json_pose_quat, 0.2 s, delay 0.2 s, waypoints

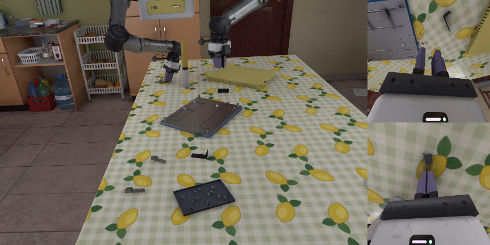R 239 -4 19, 16 -31 -94, -89 -45 0, 1. L 480 269 163, 0 0 -100, -68 73 -1, 18. Base. Camera 1802 193 571, -88 -7 -47, -5 100 -6
{"right": {"position": [0.239, -0.004, 0.019], "rotation": [0.090, 0.837, -0.518, 0.149], "gripper": 0.001}, "left": {"position": [0.480, 0.269, 0.163], "rotation": [0.001, -0.366, 0.931, -0.003], "gripper": 0.018}, "base": [0.000, 0.000, 0.000]}

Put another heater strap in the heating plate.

{"right": {"position": [0.239, -0.004, 0.029], "rotation": [0.089, 0.837, -0.519, 0.148], "gripper": 0.000}, "left": {"position": [0.478, 0.265, 0.165], "rotation": [-0.014, -0.400, 0.916, -0.014], "gripper": 0.021}}
